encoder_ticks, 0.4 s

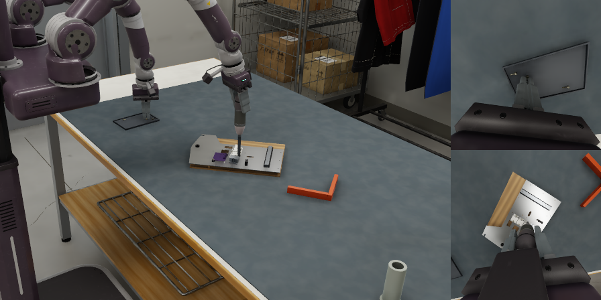R joints 5 44 26 75 -2 20 2, 570 -239 197, 25 -4 -97, -9 -100 1, 36. L joints 5 75 13 77 -11 14 72, 483 234 16, 1 5 -100, -91 41 1, 2. Torso joints 815. Base. Camera -430 -1482 845, 54 71 -45, 80 -59 2
2108,2549,2339,2906,2027,2280,2070,36,2101,2901,2190,2923,1917,2212,2868,2,815,0,0,2048

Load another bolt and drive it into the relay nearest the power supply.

2109,2552,2341,2905,2031,2275,2066,26,2101,2898,2191,2926,1917,2212,2867,0,815,0,0,2048
